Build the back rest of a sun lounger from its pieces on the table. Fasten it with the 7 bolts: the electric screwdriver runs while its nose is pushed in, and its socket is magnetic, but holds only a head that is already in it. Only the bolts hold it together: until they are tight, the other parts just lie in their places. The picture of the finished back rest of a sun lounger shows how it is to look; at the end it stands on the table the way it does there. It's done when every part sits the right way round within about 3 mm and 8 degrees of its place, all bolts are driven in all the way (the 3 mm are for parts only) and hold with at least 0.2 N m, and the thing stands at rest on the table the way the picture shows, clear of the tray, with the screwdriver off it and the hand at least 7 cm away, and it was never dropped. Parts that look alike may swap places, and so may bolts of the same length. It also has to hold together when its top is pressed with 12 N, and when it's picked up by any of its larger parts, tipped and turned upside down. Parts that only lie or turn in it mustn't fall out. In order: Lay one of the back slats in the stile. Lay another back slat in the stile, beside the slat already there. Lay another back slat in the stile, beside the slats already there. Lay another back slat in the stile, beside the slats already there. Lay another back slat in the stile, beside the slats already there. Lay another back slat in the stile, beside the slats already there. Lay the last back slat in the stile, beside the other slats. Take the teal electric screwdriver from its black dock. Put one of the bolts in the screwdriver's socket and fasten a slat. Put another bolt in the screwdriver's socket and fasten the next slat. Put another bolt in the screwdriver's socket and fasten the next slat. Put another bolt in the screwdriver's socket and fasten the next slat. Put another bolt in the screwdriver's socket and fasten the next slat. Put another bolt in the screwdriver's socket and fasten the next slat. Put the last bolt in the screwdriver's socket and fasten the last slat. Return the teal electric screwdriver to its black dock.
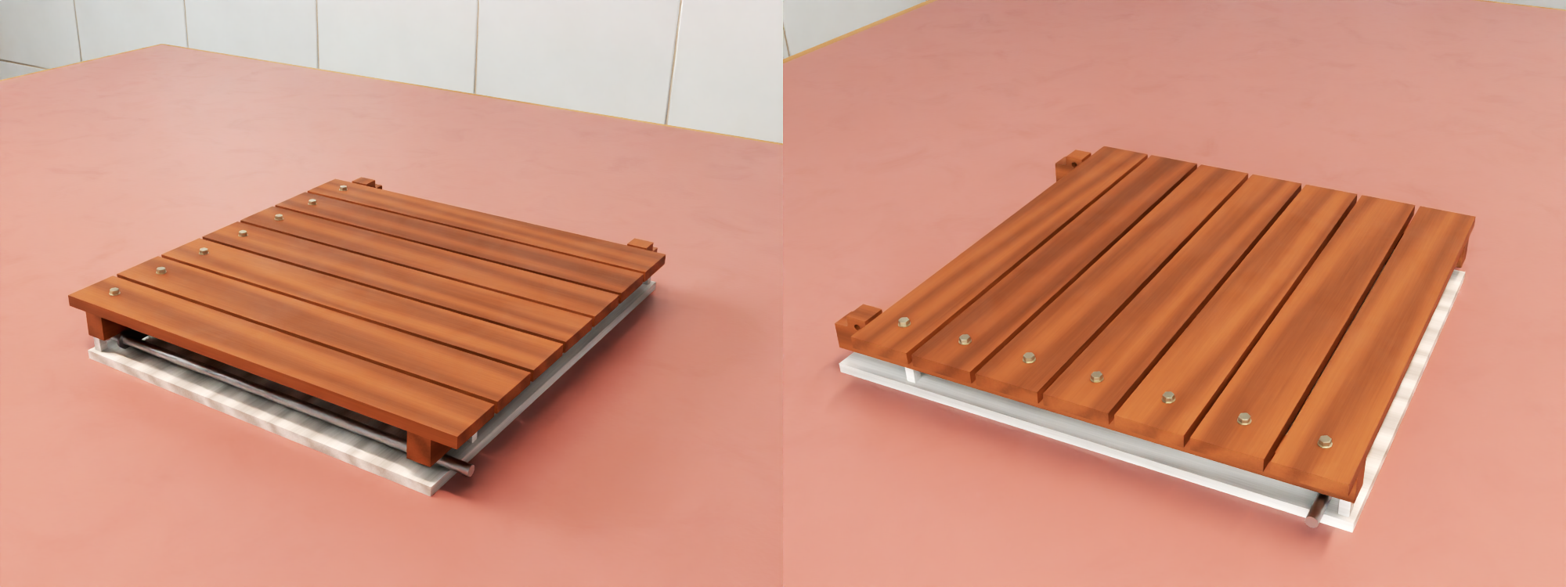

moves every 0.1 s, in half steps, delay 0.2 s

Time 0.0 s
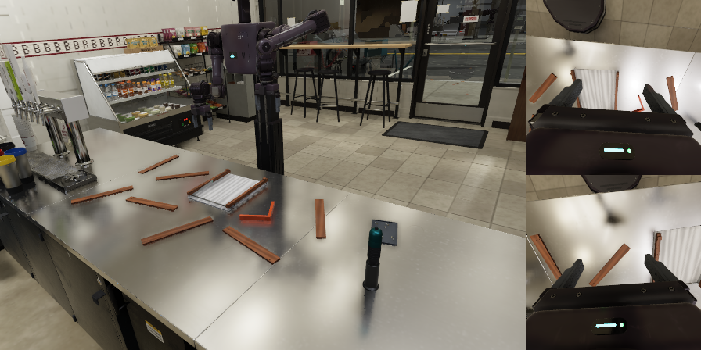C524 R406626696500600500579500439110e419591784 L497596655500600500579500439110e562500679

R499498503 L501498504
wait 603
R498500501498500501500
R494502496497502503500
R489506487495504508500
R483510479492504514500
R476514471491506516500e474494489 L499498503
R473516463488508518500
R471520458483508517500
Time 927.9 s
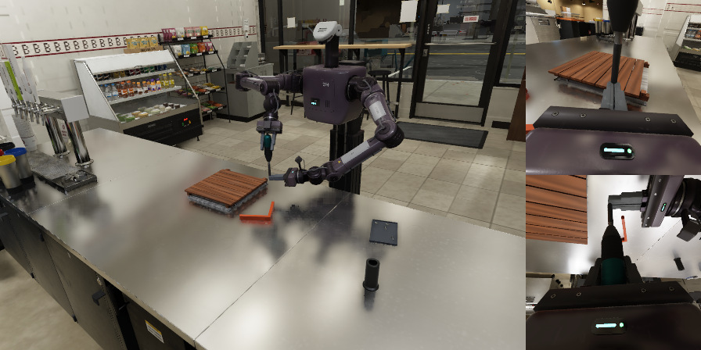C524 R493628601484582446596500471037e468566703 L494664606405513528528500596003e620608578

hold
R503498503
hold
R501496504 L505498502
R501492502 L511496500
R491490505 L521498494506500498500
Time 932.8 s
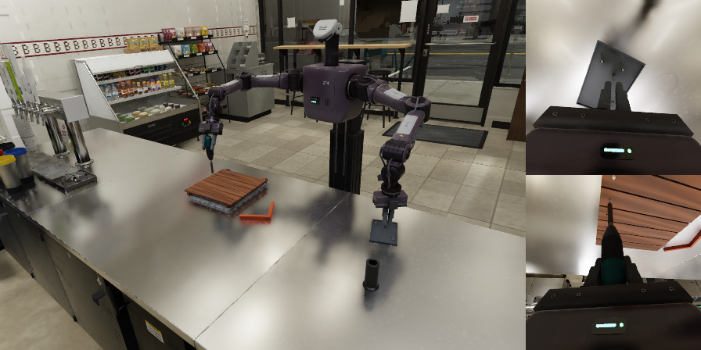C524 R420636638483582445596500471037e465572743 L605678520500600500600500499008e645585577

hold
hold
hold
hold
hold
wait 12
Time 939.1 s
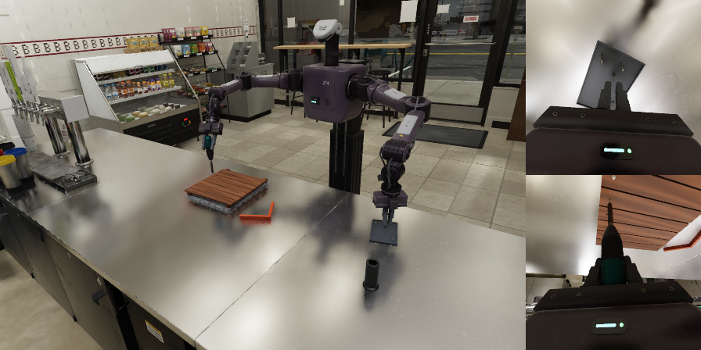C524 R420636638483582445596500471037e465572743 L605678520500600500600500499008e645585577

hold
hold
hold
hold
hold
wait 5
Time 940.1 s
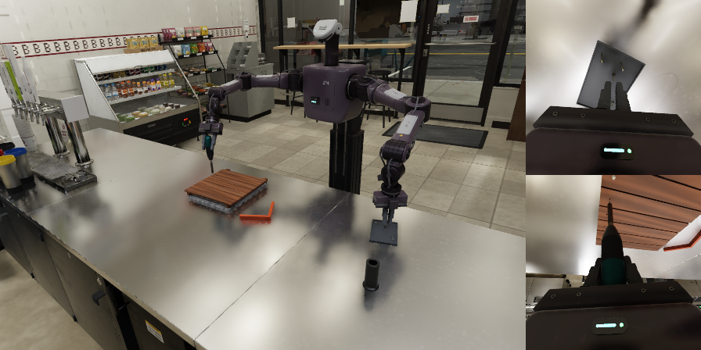C524 R420636638483582445596500471037e465572743 L605678520500600500600500499008e645585577

hold
hold
hold
hold
hold
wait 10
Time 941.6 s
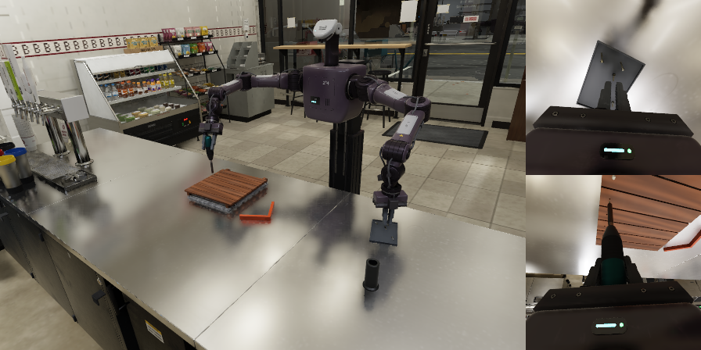C524 R420636638483582445596500471037e465572743 L605678520500600500600500499008e645585577

hold
hold
hold
hold
hold
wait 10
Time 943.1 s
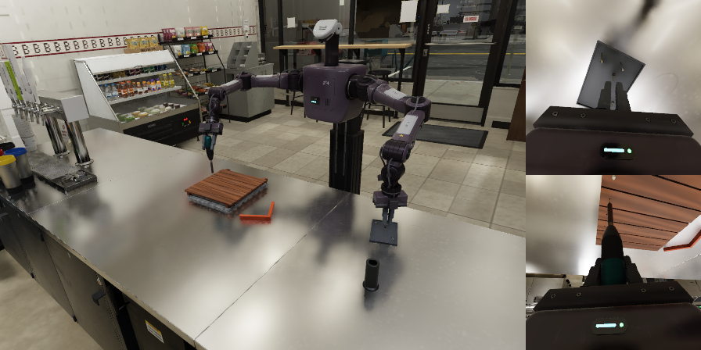C524 R420636638483582445596500471037e465572743 L605678520500600500600500499008e645585577

hold
hold
hold
hold
hold
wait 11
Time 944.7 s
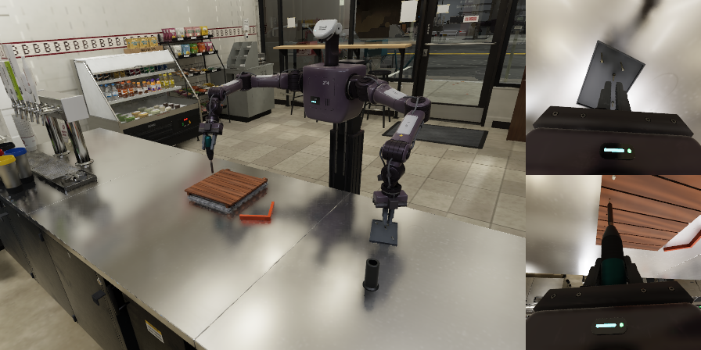C524 R420636638483582445596500471037e465572743 L605678520500600500600500499008e645585577

hold
hold
hold
hold
hold
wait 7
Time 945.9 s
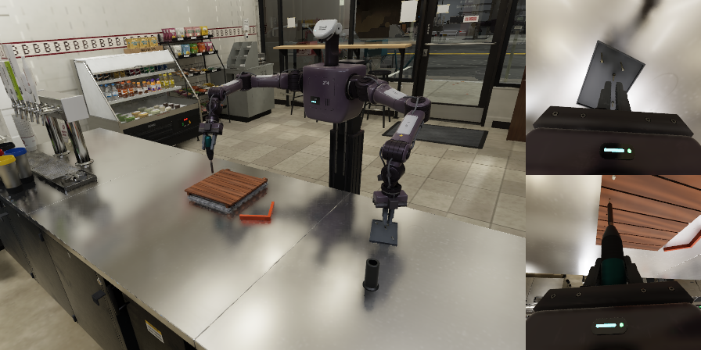C524 R420636638483582445596500471037e465572743 L605678520500600500600500499008e645585577

hold
hold
hold
hold
hold
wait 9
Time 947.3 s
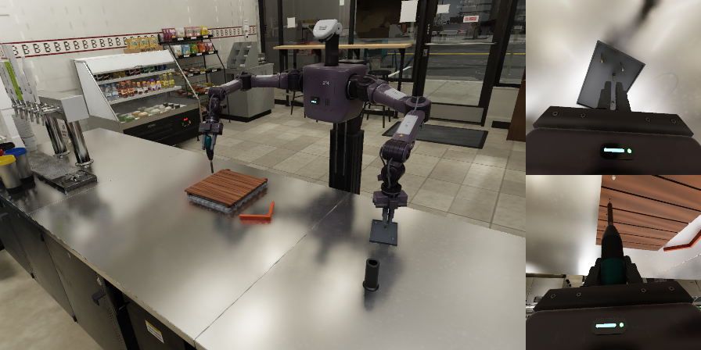C524 R420636638483582445596500471037e465572743 L605678520500600500600500499008e645585577

hold
hold
hold
hold
hold
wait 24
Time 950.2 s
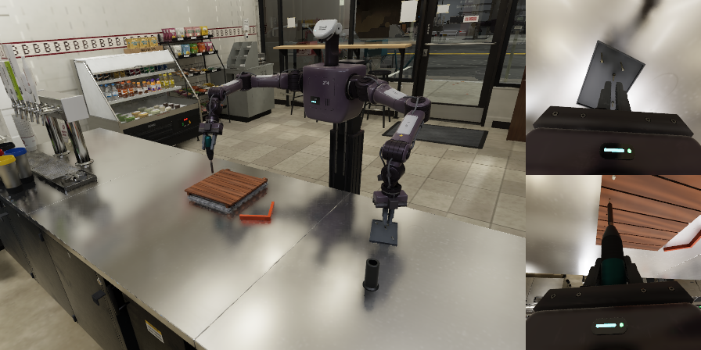C524 R420636638483582445596500471037e465572743 L605678520500600500600500499008e645585577

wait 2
R502500506 L501510502
R503504507 L501524502
R504506505 L501526502
R503504503 L499518503
R501502504 L501514504
R501500504 L501510504500500500492
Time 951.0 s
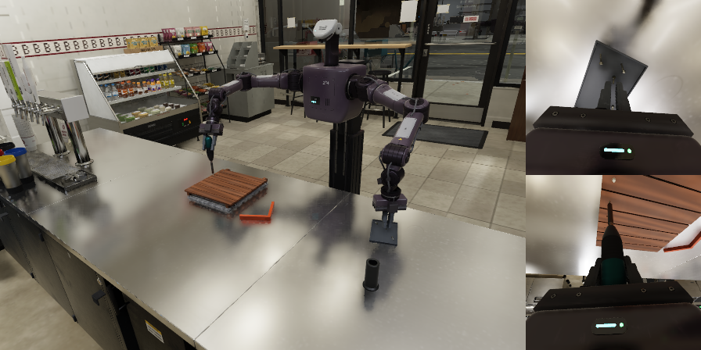C524 R420638638483582445596500471037e465573744 L605683520500600501600500499008e643587577

L501506502
R501498502
R500498500
R501498497
R501498497
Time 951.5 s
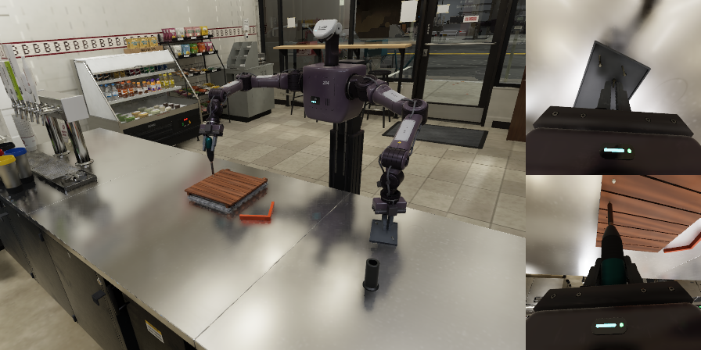C524 R420638638483582445596500471037e465573743 L605685520500600501600500499007e643587577

hold
R500496500
hold
hold
R500496500
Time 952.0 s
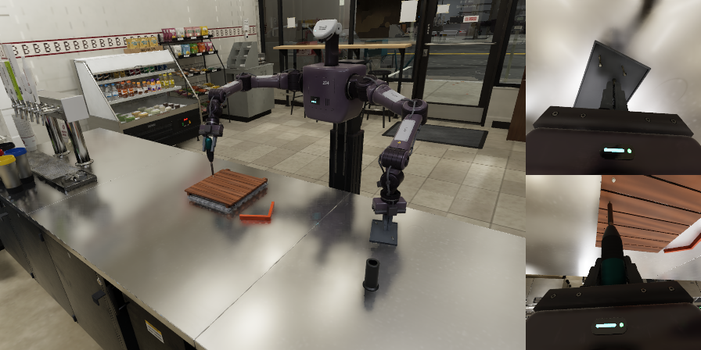C524 R420639637483582446596500471037e465573742 L605685520500600501600500499002e643587577

hold
R501498504
R502500506
R502500506
R502498506
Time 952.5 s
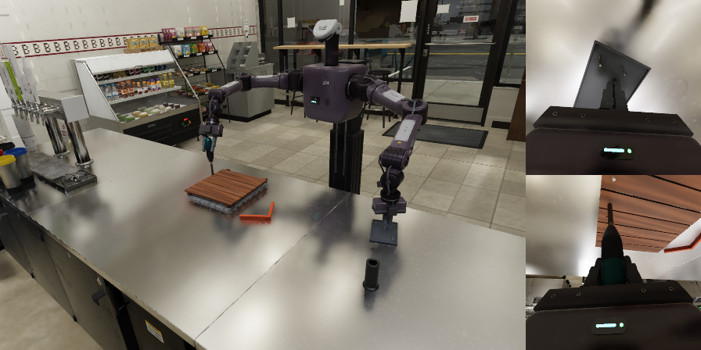C524 R420639637483582446596500471037e465573743 L605685520500600501600500499002e643587577

hold
L501500504
hold
hold
hold
hold
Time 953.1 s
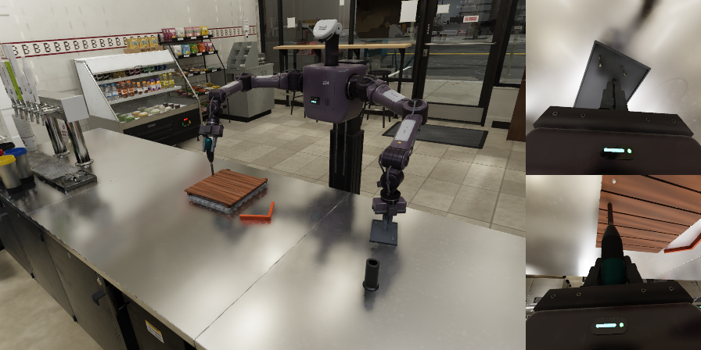C524 R420639638483582445596500471037e465573743 L605685520500600501600500499002e643587577

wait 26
L501498504
R503498501 L501494502
R503500503 L499486503
R501502504 L496474506500504500500
R500504504 L491468510501510502500
R501506504 L479470519501522504500
R501506504 L468474527500534506500
R501510504 L452482538499546509500
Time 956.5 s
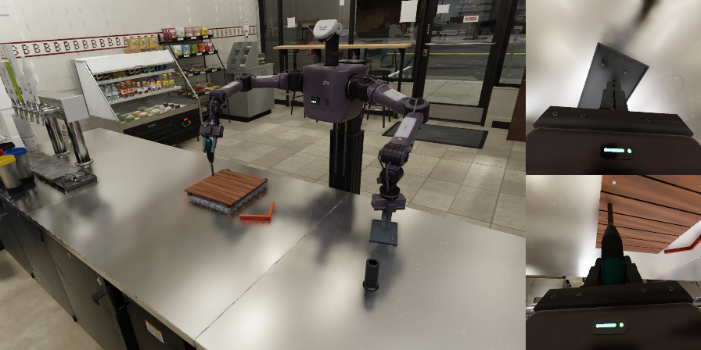C524 R420640638483582445596500471037e465574743 L603680521499600501600501493002e645585577

R500510504 L444490543500554511500
R500510504 L438496545501560513500
L437496548499562513500
L437496548497560514500
L437496548495560515500
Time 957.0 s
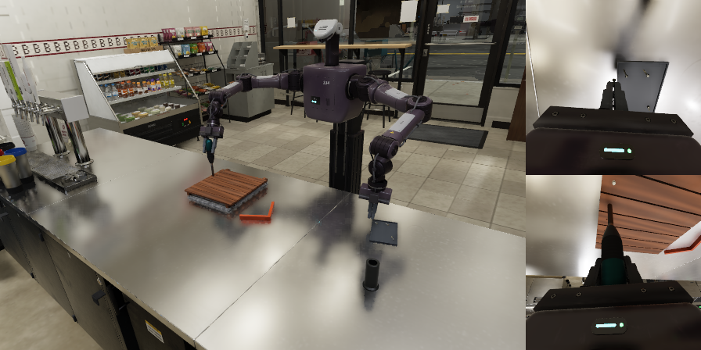C524 R420641638483582445596500471037e465574743 L589677532491599504584510447002e647584578

L437494548492560514500
L436494546492560514500
L436496546492560514500e484500493
R500510504 L436496546491560516500
L437494548489558517500
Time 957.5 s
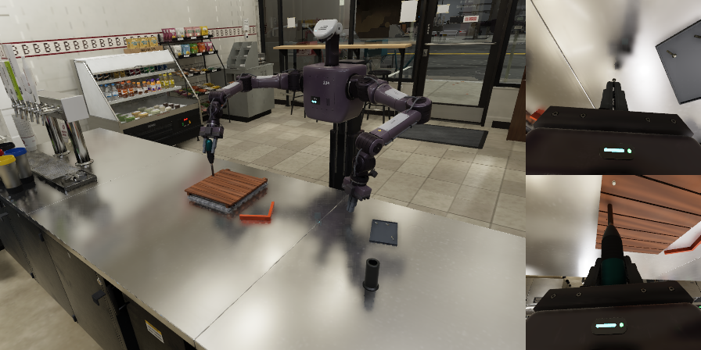C524 R420641638483582445596500471037e465574743 L570676546480598507533513406002e645585577

L438496550487558516500
R501508504 L437496548485558517500
L436496546485558517500
R501510504 L438496545485558517500
L438494545483558517500
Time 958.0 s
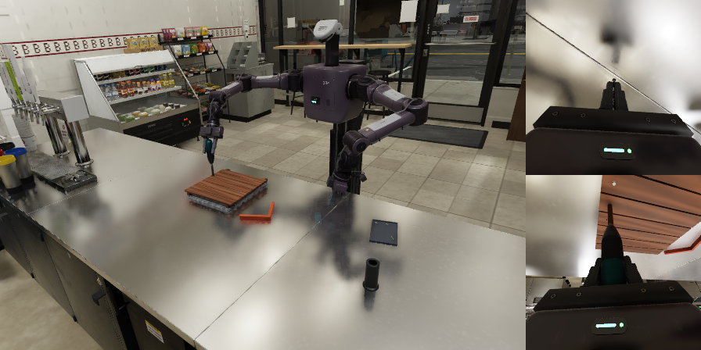C524 R420641638483582445596500471037e465574743 L554675558470595509481504402002e641587576

L438494545481556518500
L439494547481556518500
L439494547479556519500e469504493
R500510504 L438494545477554519500
L441496547476554520500
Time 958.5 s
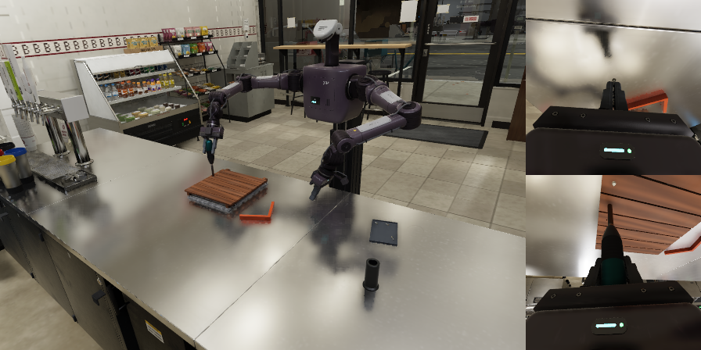C524 R420642638483582445596500471037e465574743 L536674571461591513433481428002e633589574

R501510504 L441496547476554520500
L438494545476554520500
R501510504 L436494546474552521500
L436494546471552520500
L437494548471552520500
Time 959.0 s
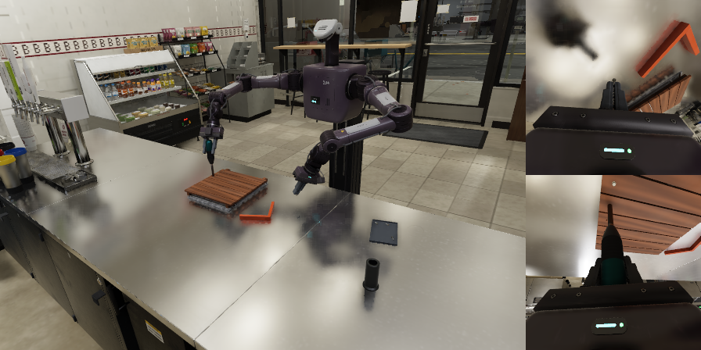C524 R420642638483582445596500471037e465574743 L519673584451586516414455478002e624592573

L439494547470550522500e452504499
L441496547470550522500
L440494545467548521500
L440494545467548521500
L440492545466548524500
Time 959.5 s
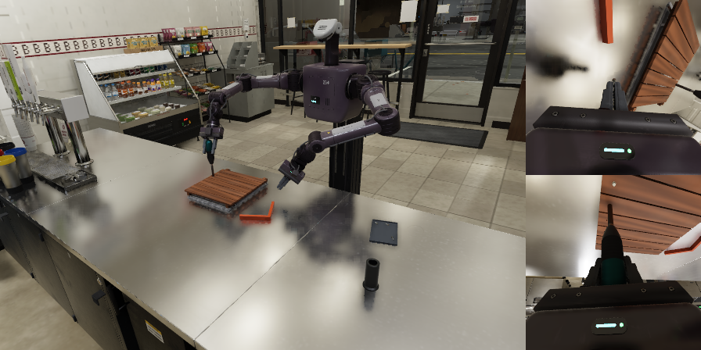C524 R420642638483582445596500471037e465574743 L502672597443580518427440534002e611593573

L441494547464546524500
L441494547464544523500
L443494546464544523500
L442494544462544523500e440494512
L440496545462544523500
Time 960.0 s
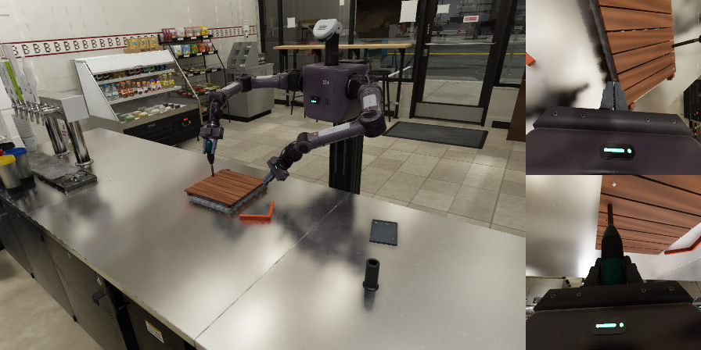C524 R420642638483582445596500471037e465574743 L484671610435573520466448578002e597595575

L440494545460542524500
L442494544460540524500
L448496542464536523500
L454500537467532521500
L465506526474524516500
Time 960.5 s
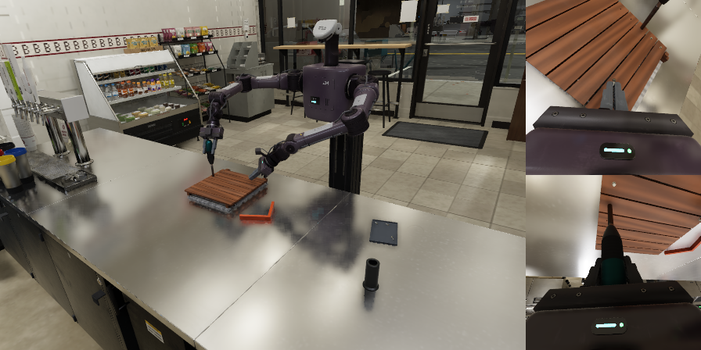C524 R420642638483582445596500471037e465575743 L468670622428565522511479597002e581593581

L477510518483516511500
L490512508491508505500
L499514503496502501500
L502510499
L503506501
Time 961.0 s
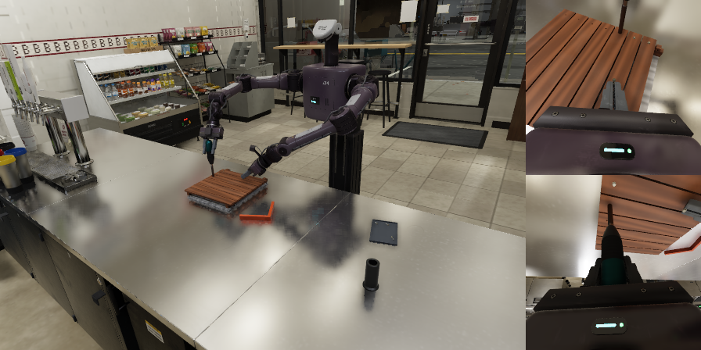C524 R420642638483582445596500471037e465575743 L460672628425561524529499596002e575595585

L502504499
hold
hold
hold
hold
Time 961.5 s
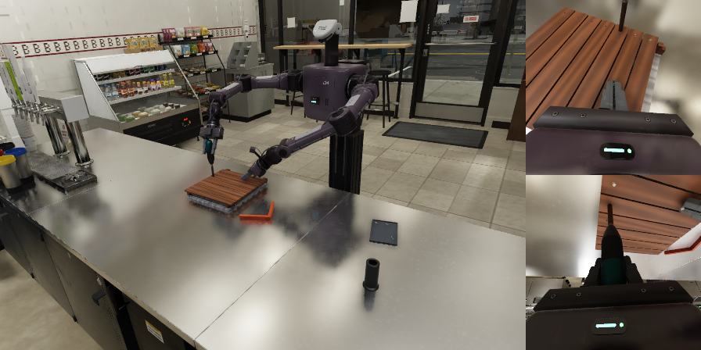C524 R420642638483582445596500471037e465575743 L460674628424561523529499596002e575595586

hold
hold
hold
hold
hold
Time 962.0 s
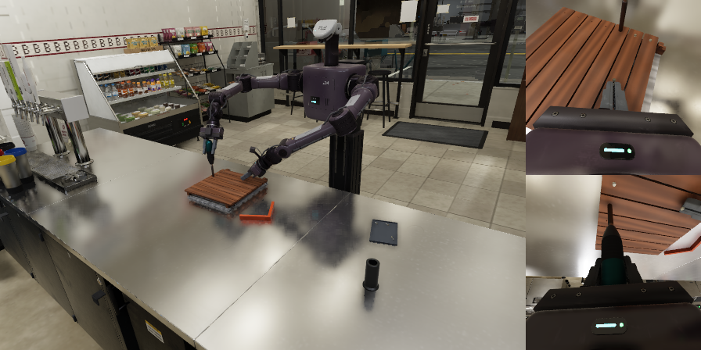C524 R420642638483582445596500471037e465575743 L460674628425561523529499596002e575595586

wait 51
R501504504
R501498504
R501490504
R501482504 L502504499
R501462504
R503444503
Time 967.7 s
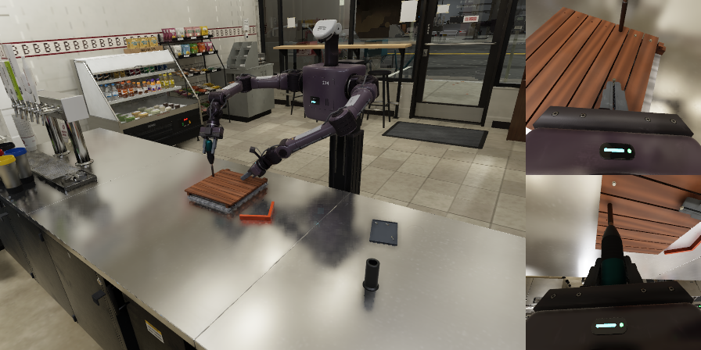C524 R420641638484582445596499471037e465574744 L460674628424561524529499596002e575595586

R511440496500498500500
R520440490
R538450481e498480490 L506498500
R554460473 L506492500
R571474466 L509480496501500502500
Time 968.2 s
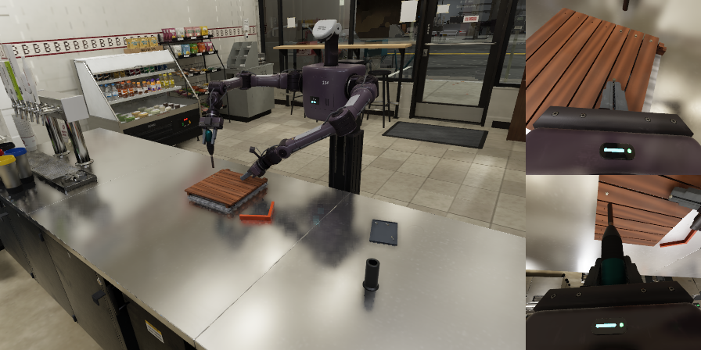C524 R425626635484582445596500471037e465569743 L460673628425562523529499596002e575595586

R584486461 L516470492502500506500
R590492456 L530468484503500514500
R593492453e496494461 L546472474505500519500
R594494455 L563480463508500527500
R593492458 L575486456509500533500e589520474
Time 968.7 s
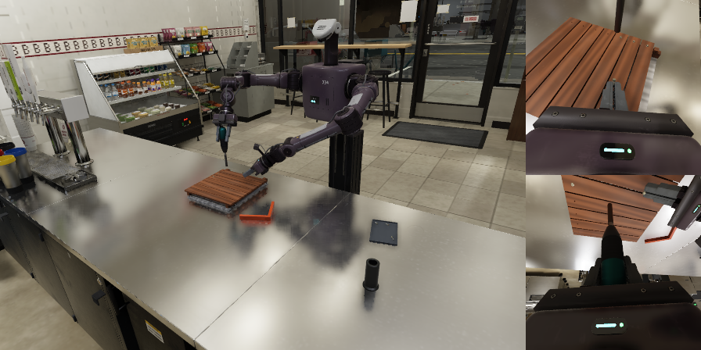C524 R445623625484582445596500471037e464568737 L466667624420554524529500596002e584594580

R593492458 L584490450510500537500
R593494458 L584492452510500537500
R593494458 L578494457509500533500
R590494456e509488428 L567494463507500529500
R587496458 L549496472506500521500
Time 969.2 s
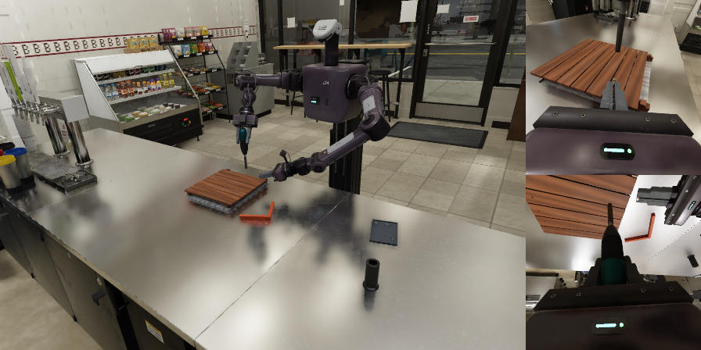C524 R473622611484582445596500471037e463566722 L489664610407522528529500596002e609600575

R582496462 L530498484504502516500
R568498470 L514498492
R552502478
R534502489
R518502497
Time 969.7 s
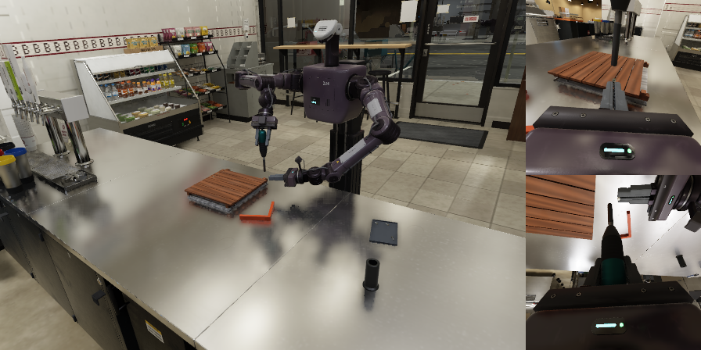C524 R490623601484582445596500471037e467565705 L494664606405512529529500596002e615603576

R507502502
hold
hold
hold
hold
hold
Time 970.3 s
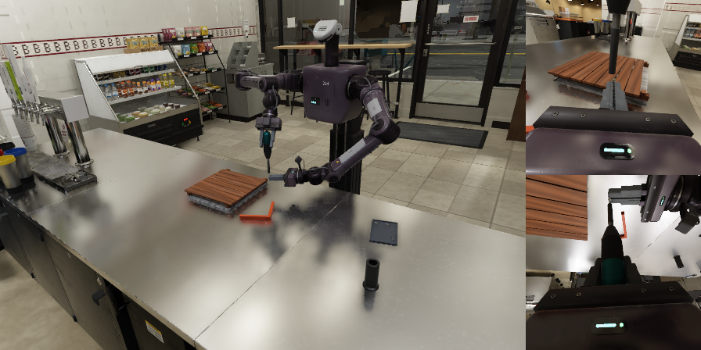C524 R493624600484582445596500471037e468565703 L494664606405513529529500596002e615603576

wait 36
R501498504
R503504507
R504510511e499500503
R504510509 L501496502
R502506506
R500506506
R500502506 L501498502
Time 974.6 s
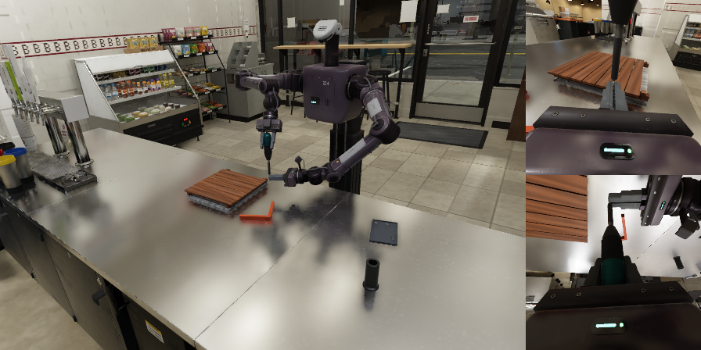C524 R493626601484582445596500471037e467565704 L494664606405513529529500596002e615603576

R498500507
hold
R498500501
R497500499
R501498497
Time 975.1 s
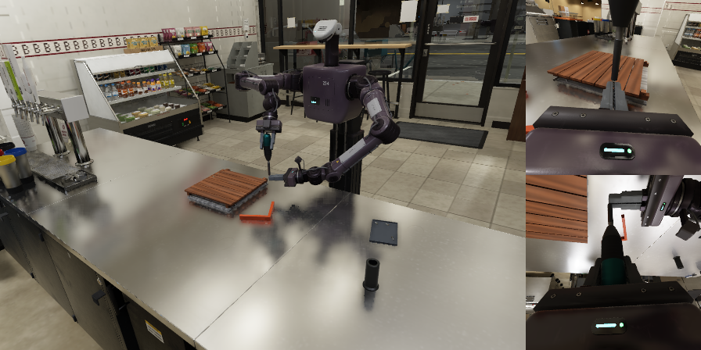C524 R493627602485582445596499471037e467566704 L494664606405513529529500596002e615603576

R504498500501500502500
R508498503
R507500506
R504500509
R499500509
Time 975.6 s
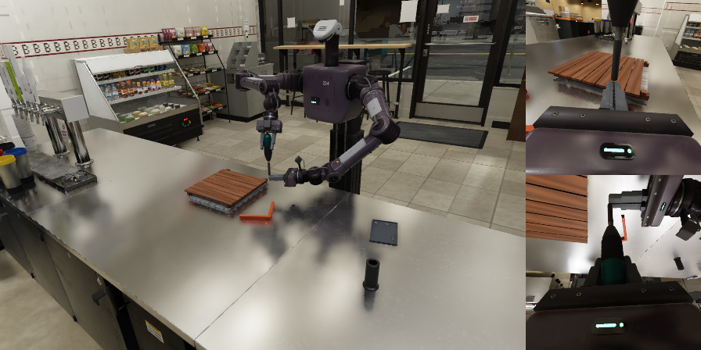C524 R494627601483582445596500471037e467566703 L494664606405513529530500596002e615603576

R498500505
R500500500 L500496500501498502500
hold
hold
hold
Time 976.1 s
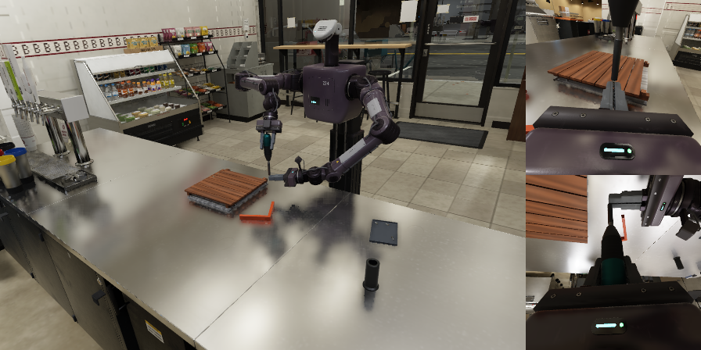C524 R493627601484582445596500471037e467566704 L494664606405513529529500596002e615603576

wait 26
R501502504
R501506504
R503508503
R503510503
R503510503
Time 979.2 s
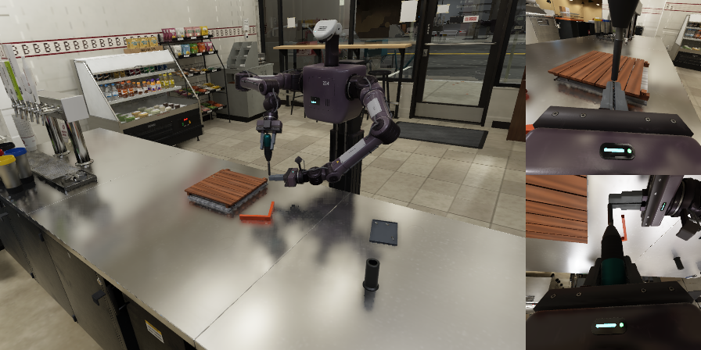C524 R493627601484582445596500471037e467566704 L494665606405513529529500596002e615603576

R503510503
hold
hold
R501502504
hold
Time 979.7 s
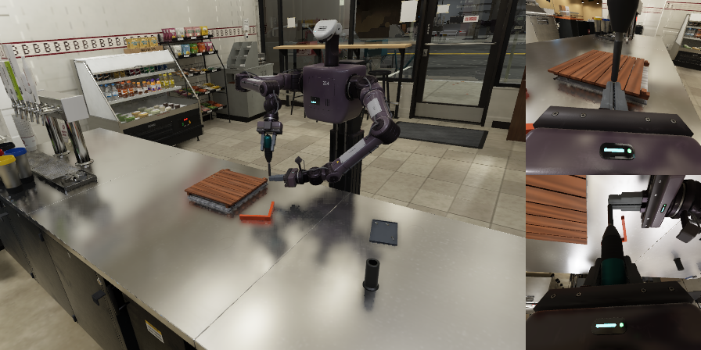C524 R494628601484582445596500471037e467567703 L494665606405513529529500596002e615603576

R501498504
hold
hold
hold
R503500503
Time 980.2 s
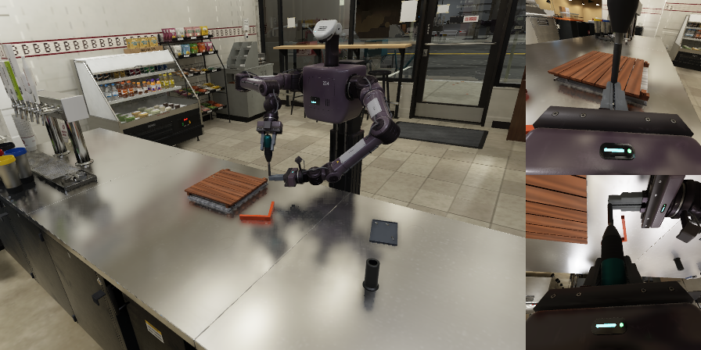C524 R494628601484582445596500471036e467567703 L494664606405513529529500596002e615603576

hold
hold
hold
hold
hold
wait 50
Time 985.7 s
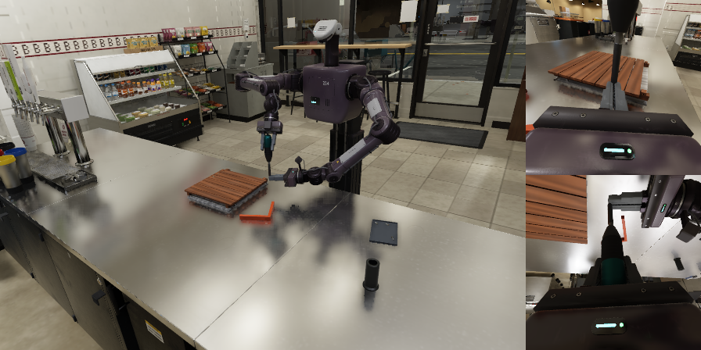C524 R494628601483582445596500471036e467567703 L494664606405513529529500596002e615603576

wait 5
L501496502500500500515
L501496502500500500508
hold
hold
hold
R501500502
hold
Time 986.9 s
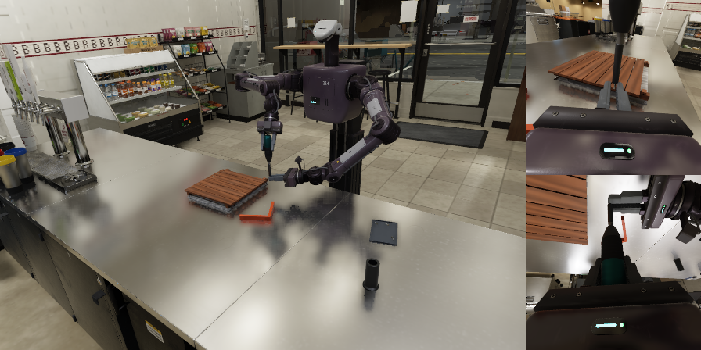C524 R494628602484582445596500471036e467567703 L494664606405513529529500596009e615603576

R501498502 L503496503
R501494502 L511494500
R491492505 L526494494504500499500
R478490509 L539498485508498493500
R461492515 L555506475514496482500e540468493
R446490521 L568508465523494472500
R431498527 L577510455531490464500
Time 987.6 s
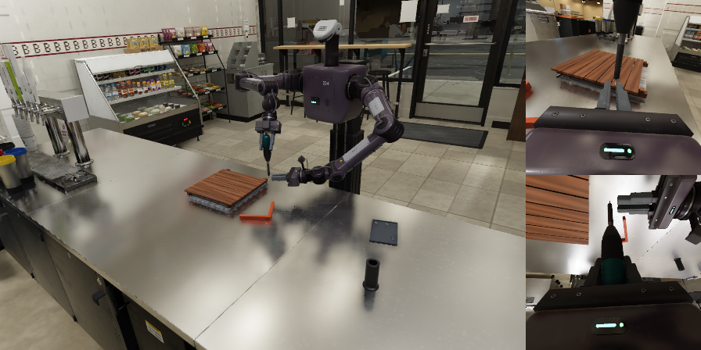C524 R491627603484582445596500472036e466566707 L501664603405516528528495596009e622598575

R418504532 L581516449537488458500
R412506532e491506555 L583514444538484453500
R410508533 L586514441537480451500e560452511
R412506534 L589514442538476453500
R412508534 L588514440536472454500
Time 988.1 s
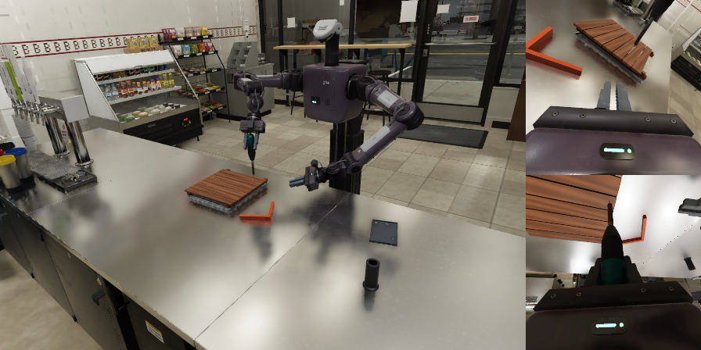C524 R469629610484582445596500472036e463568722 L522667589413542526506458590009e642585576

R410510535 L588516440531470454500
R410508533 L588514440529466454500
R410510533 L589514442528464455500
R410510535 L592514443526462456500
R412508534 L591512441524460456500
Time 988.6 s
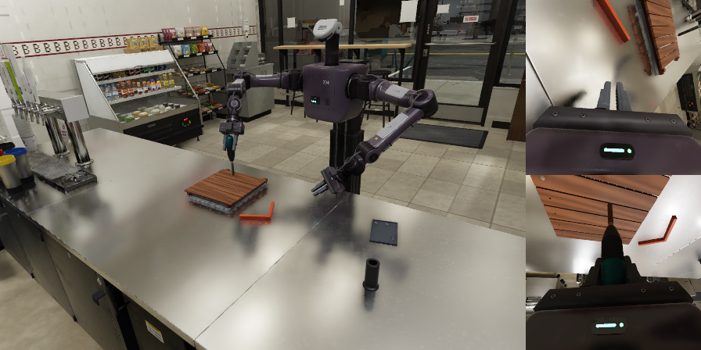C524 R444632619484582445596500472036e463571732 L547671572431569521459439568009e654578581

R414508533 L590510439521456455504
R421508528e499498492 L591510437518454457500
R434506523501502502500 L594510438514454458500e494494496
R452502519e499498487 L592510439512452459500
R470500516 L593510440510450460504
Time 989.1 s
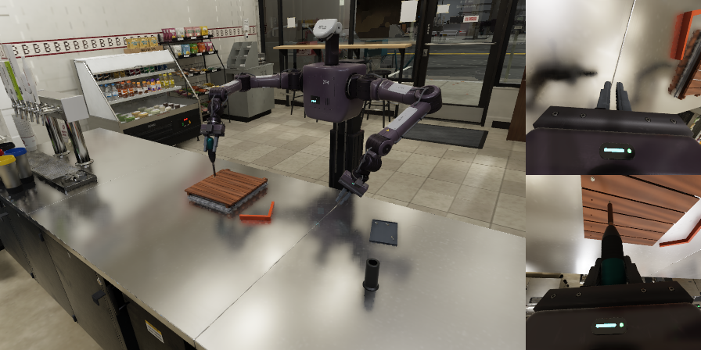C524 R420635627484582445596500471036e463572733 L572674555456589513416454529009e657575583

R484492508 L590506439505448462497
R496498506 L591510441500448461500
L584508446500452466500
L572506453497458471500
L555504464496470478500
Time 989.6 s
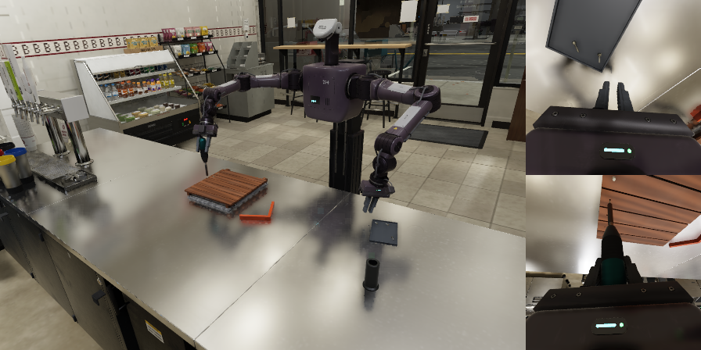C524 R414636630483582446596500471036e463571732 L597677538486599505403487481010e654576581

L536502477496480484500
L522500489496488491500
hold
hold
hold
